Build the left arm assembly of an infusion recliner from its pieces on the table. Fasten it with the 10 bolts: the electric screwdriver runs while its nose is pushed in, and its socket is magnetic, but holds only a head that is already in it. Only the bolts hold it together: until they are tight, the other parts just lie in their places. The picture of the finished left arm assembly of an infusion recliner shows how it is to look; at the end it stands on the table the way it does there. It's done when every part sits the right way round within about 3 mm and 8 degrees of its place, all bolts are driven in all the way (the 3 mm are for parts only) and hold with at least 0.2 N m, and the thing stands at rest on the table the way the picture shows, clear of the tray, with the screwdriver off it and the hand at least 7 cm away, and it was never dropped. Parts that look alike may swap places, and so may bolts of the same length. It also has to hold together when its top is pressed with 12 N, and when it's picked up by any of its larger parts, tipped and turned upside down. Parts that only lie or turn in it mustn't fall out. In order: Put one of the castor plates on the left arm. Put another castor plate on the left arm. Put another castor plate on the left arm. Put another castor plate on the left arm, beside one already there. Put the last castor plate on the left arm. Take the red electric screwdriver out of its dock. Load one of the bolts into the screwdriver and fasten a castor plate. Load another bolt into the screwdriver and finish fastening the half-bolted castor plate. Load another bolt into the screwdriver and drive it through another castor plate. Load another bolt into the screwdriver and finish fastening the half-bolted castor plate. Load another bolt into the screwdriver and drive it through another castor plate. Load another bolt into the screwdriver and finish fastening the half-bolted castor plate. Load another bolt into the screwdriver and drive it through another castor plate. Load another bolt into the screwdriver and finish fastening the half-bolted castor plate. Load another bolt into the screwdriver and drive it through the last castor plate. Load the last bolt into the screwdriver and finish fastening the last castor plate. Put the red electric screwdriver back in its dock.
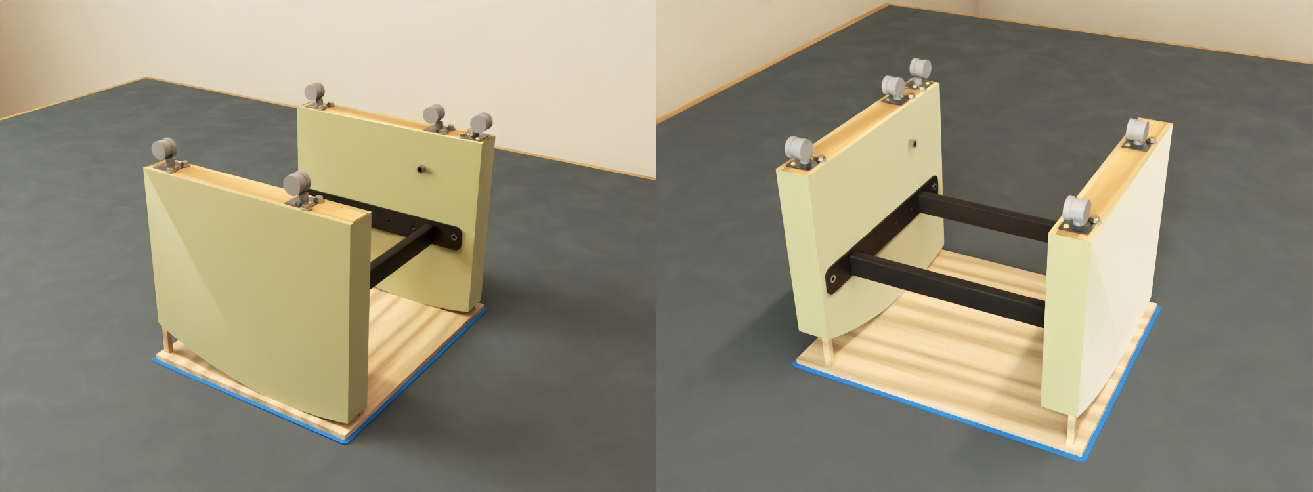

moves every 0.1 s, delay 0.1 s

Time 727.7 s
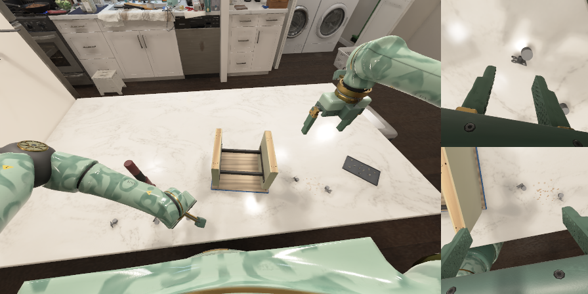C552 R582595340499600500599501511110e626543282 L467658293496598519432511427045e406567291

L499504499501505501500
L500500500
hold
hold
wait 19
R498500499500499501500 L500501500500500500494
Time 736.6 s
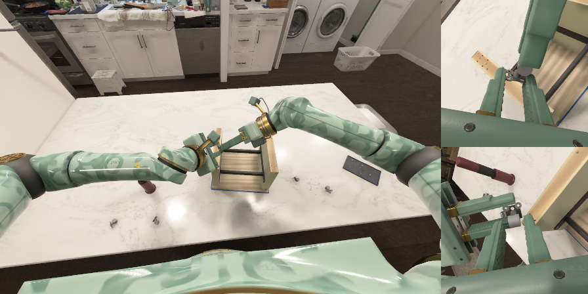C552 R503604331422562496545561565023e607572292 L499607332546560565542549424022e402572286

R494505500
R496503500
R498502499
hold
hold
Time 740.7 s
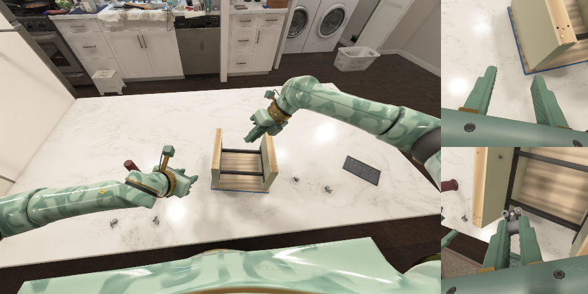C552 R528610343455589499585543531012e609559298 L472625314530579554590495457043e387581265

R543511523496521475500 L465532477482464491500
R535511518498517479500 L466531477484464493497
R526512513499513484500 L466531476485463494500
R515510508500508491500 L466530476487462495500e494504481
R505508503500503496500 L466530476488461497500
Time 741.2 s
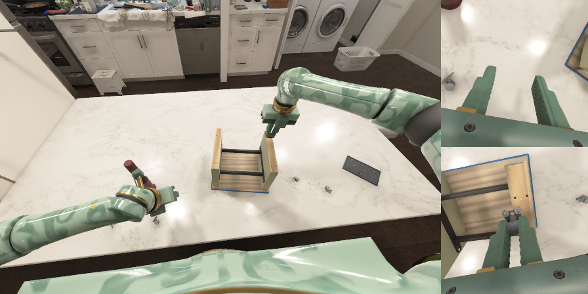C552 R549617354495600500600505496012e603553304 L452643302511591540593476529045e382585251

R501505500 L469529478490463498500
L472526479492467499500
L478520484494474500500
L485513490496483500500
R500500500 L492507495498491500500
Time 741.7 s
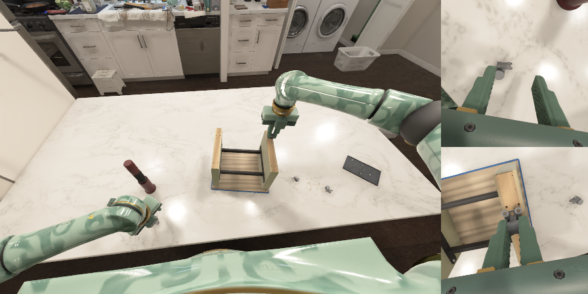C552 R550619354498600501600502493012e602553304 L436657290494597524554483583045e381586243

hold
hold
hold
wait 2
L500499499
hold
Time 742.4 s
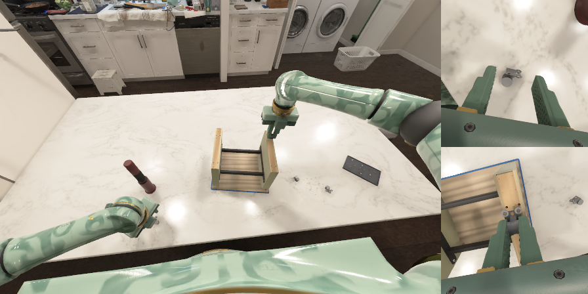C552 R550619354498600501600502493012e602553304 L434659289492597522547484587045e381587242

hold
L500500500
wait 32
R500500500
R501502500
R501505500
R501507500
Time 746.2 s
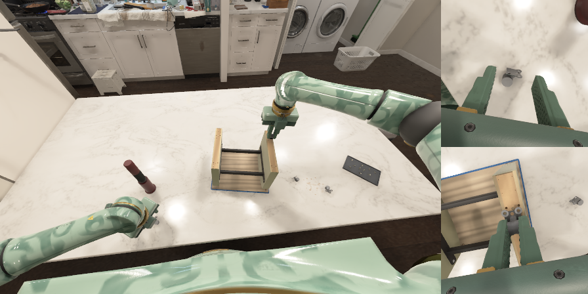C552 R551620355498600500600502493012e602554304 L434659289492597522547484587045e381586241

R500507499500500499500
R500506500
R500505500
hold
R500502499
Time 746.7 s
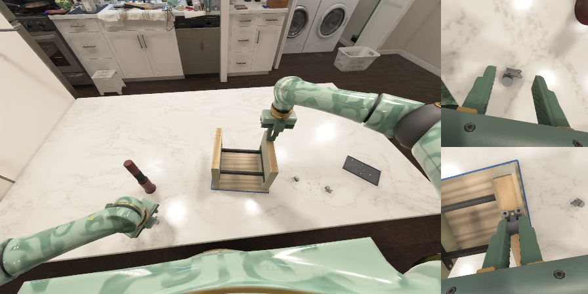C552 R551623355499600500600501493012e601555304 L434659289492597522547484587045e381586241

hold
hold
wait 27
R500501499500500500515 L500500500500500500494
R500501499500500500512 L500503501
L500507501501500500490
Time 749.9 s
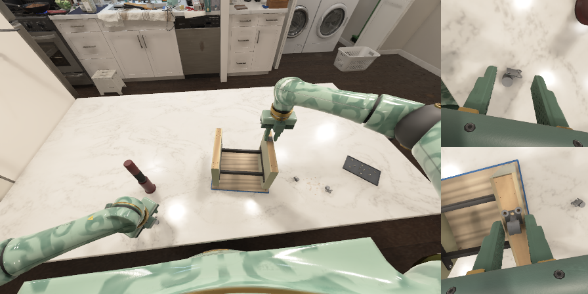C552 R551624355499600501600501493027e601556304 L434659289492597522547484587039e381586242

L500511502
R500498500 L500513503
R500495500 L499514502e503502504
R500492500 L498512501
R500485499500499500500 L499507502
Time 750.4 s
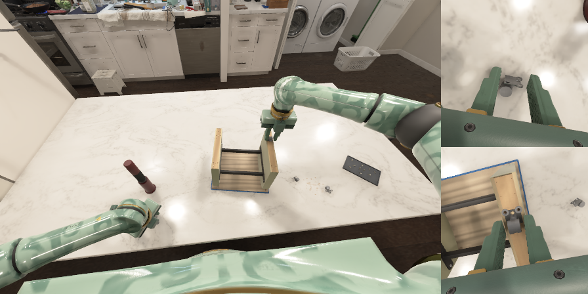C552 R550622355499600501600501493024e601555304 L433666290492597523547484587033e382588242

R498479497500495501503 L500503500500500500503
R492477493501487502500
R487477489501477502504 L500500499500500500464
R481478484502467502500
R477481479503459503500
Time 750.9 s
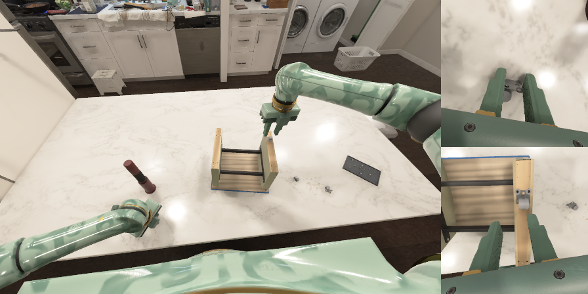C552 R546611351496600502598503520031e603551304 L433668291492597523547484587022e383589242

R475482476504455503500 L500500500
R474482476505454503500 L500499500
R474482477505453503500 L500496500
R474483477506453503500 L500491500
R473484477507453502500 L504484501500500497500
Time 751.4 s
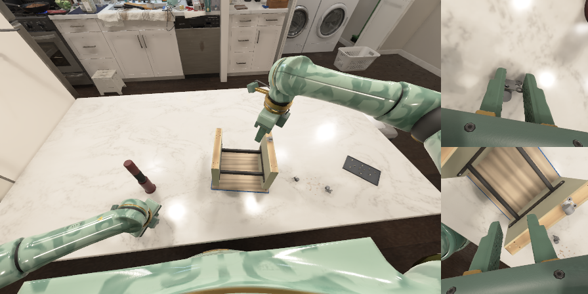C552 R532601338488599505547501588031e604551304 L433666291492597523547484587022e383589242

R473485476508453501500 L510478503499499494500
R472487475509454501500 L518473506498498488500
R472490475509454501500 L527469509498498483500
R472492475510454501500e484512506 L534466512498497478500
R471493475512454500500 L538465513496496474500
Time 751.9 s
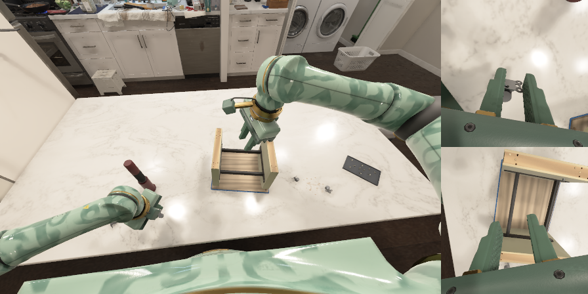C552 R517594324480598507459485590031e599553306 L443652294512597520540476589022e380585244

R471494475513454500500 L540465513495496473500
R472495474513455500500 L541463514495497473500
R474496476512459499500e477513506 L541462515494497473500
R476499480511464499500 L541462514493497473500
R481504487508474500500 L540462514492498473500
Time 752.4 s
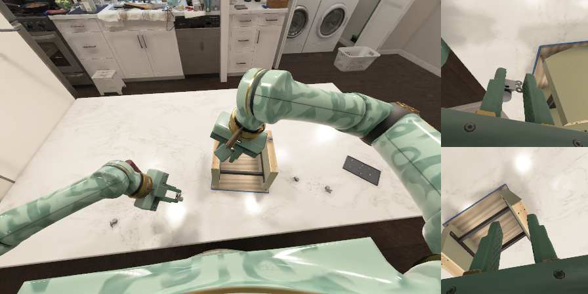C552 R502591311474596511407471525031e587559310 L464633302556582513520471594022e379582249

R487507492505484500500 L540461514492498473500
R493507497503493500500 L540460514491499473500
R497506499 L539461513491499474500
R499504500 L534464512492500477500
L528470510493500481500
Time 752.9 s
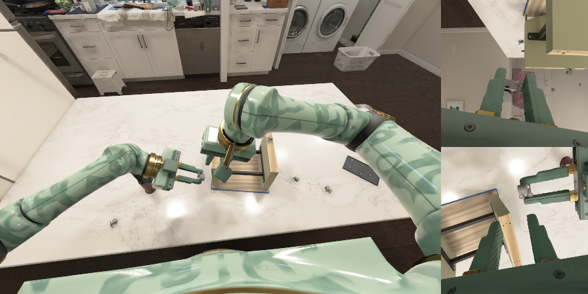C552 R496595308471595512404471503031e581565310 L486613309588547504506481598022e387587256

L520478507495500486500
L511487504497500491500
L505494502
hold
hold
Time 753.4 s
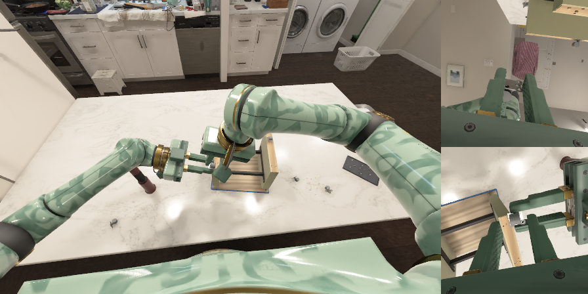C552 R496595308471595512404471503031e581565310 L494605312595530501503487599022e393591260

L500500499
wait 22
R500500499500500500494
R499502500500499500500
R498506501500499500496
R497509501
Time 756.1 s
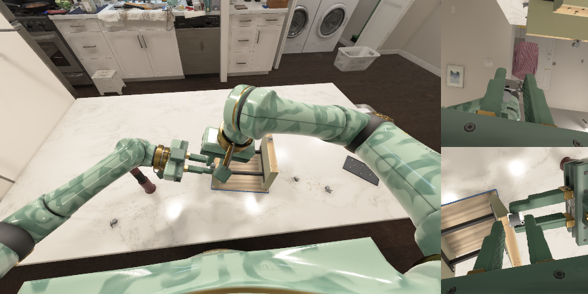C552 R496596308471595512404471502021e581565310 L494605312595530501503487599022e393591260

R496511501501500499500
R496511501
R497508501
R499504501
hold
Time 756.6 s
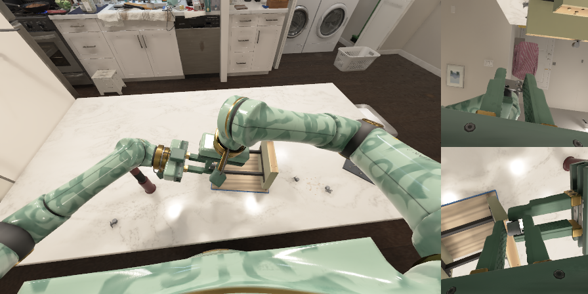C552 R494601309472595513404472502021e579569309 L494605312595530501503487599022e393591260

hold
R500499499500500500479
hold
hold
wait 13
L500500500500500500515
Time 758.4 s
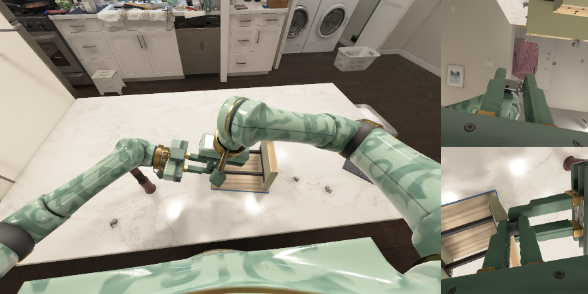C552 R494601309472595513404472502012e579569309 L493605312595530501503487599022e393591260

L500500500500500500510
hold
hold
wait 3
L498500499
L495500500
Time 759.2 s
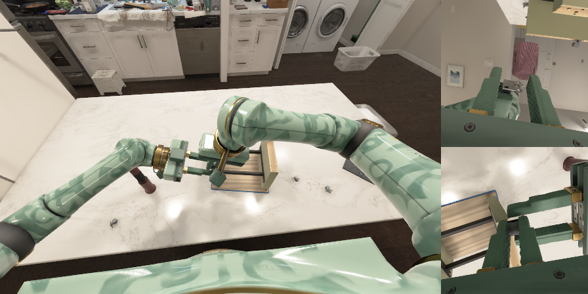C552 R494601309472595513404472502012e579569309 L493605312595530501503487599032e393591260

R501498500 L488502500501501501500
R502495499 L480503500502501502503
R506493499 L471505497507504504500
R512493500499500499500 L464508493512507507506
R521498503498500497500e517496496 L459511490518511511500
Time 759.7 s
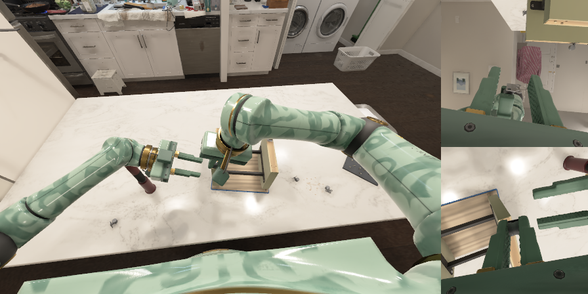C552 R496599309472595513404472502012e580568309 L482607311594535500508479597041e389589257

R531504505498500495500 L456513487523515513504
R539510507497500494500 L454515485524518515500
R544514510496501493500 L452515485524520515500
R546516510496501492500 L450515485524523515500e484483486
R546516510497501492500 L450516484522525515500
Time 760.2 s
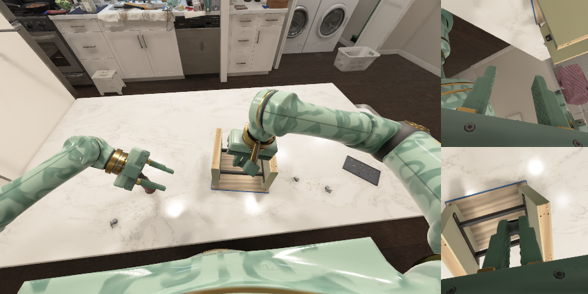C552 R516604313482598508402482504012e595566304 L457614305580559493545448573045e377579249

R545516511497501492500e526500482 L453520484520525515500
R545516510497500492500 L456523486519526514500
R543517509497500492500 L458528487517528514500
R539516509497501493500 L459531488515528513500
R530516507498501495500 L459533488514529513500
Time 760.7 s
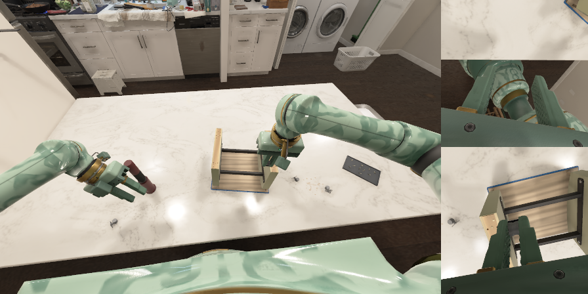C552 R540613319496600502400496506012e610566294 L433626297556582485583447519045e371572241

R520515504499500496500 L459534488513531513500
R511511502 L460535488510532513500
R504507501 L460535489508532513500
R501503501 L460534490507532512500
L461533490505532512500
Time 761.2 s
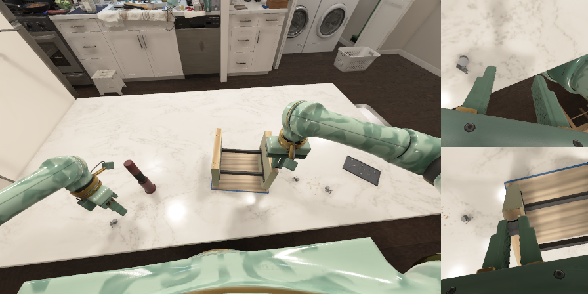C552 R548619321501600500400501506012e614567289 L411645291524595479585469458045e371573237

L464530490503531511500e505511494
L468526491501527510500
L476520493500520508500
L485512495500513505500
L493506497501507503500
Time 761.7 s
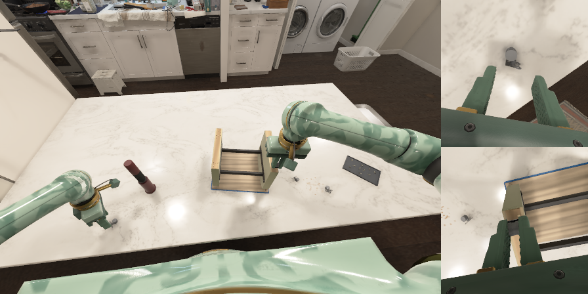C552 R548619321501600500400501506012e614567289 L395658286497597476559482422045e373577235

hold
L500500500
hold
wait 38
R500501499
R500503499
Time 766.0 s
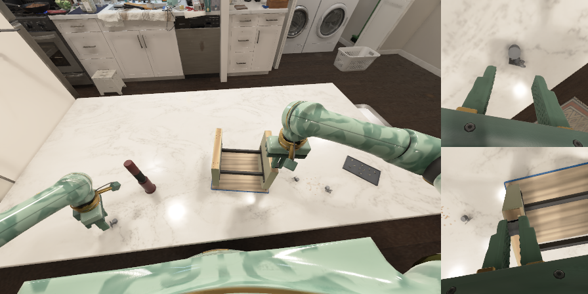C552 R548619321501600500400501506012e614567289 L394660286495597477557484419045e373577234

R500504499499501500500
R500506499
R500506499
R500505500
R500504500
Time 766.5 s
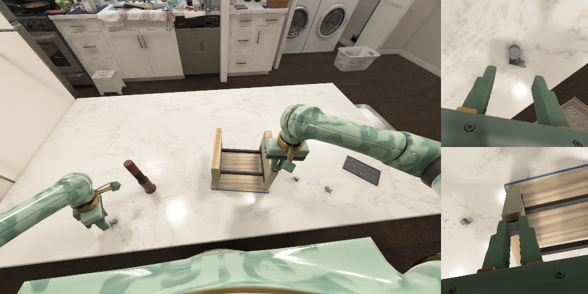C552 R548622320501600499400501507012e613568289 L394660286495597477557484419045e373577234

hold
R500501499
hold
hold
hold
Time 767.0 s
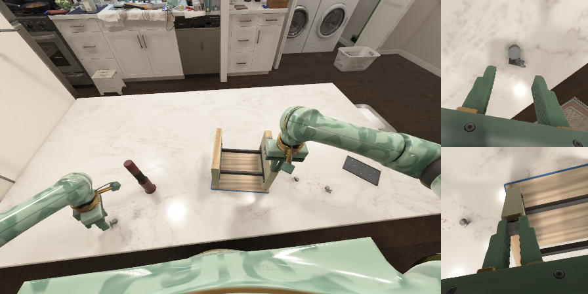C552 R548623320501600499400501507012e613569289 L394660286495597477557484419045e373577234

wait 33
R500500500500500500515 L500500500500500500495
R500501500500500500512 L501502499
L501505498500500500494
L501509498
R500499500 L501513497499500499497
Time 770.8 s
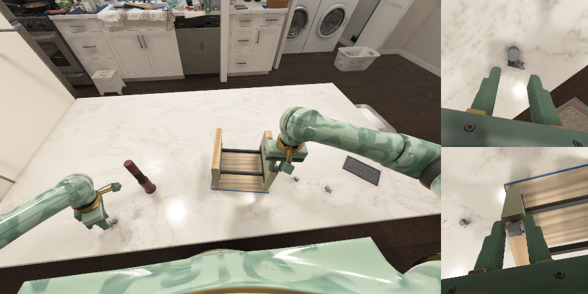C552 R548624320501600499400501507024e613569289 L394661285495597477557484419034e373578234

R500497500 L500514497
R500493499 L500513497
R499488500500500501500 L500509497
R498482501501502501503 L499505498
R491478504503507503500
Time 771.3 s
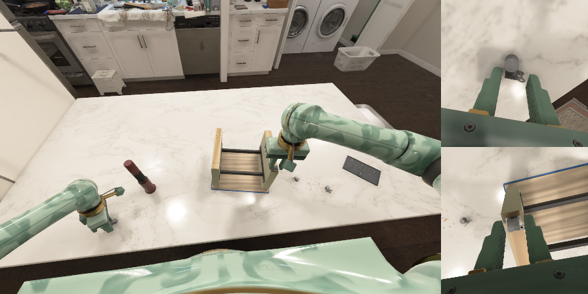C552 R548620321500600500400500507024e614567289 L394668284496597476556483419031e376581234

R482477508504514507504 L500501500501499500469
R471478513505522511500
R462479517506529515500e487506509 L500500500500500500500
R456480519505533518500
R454481520502535520500
